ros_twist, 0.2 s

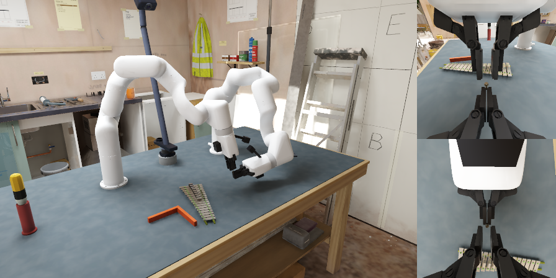R 466 52 127, 5 20 -98, 97 -26 0, 13. L 476 87 73, -26 -95 -20, -96 26 0, 2. Camera 1304 -710 613, -75 58 -31, 61 79 -2

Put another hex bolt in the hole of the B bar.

right_twist: {linear: {x: 0.000, y: 0.000, z: 0.000}, angular: {x: 0.00, y: 0.00, z: 0.00}}
right_gripper: {position: 0.013}
left_twist: {linear: {x: -0.014, y: -0.057, z: 0.003}, angular: {x: -0.03, y: 0.00, z: 0.01}}
left_gripper: {position: 0.000}
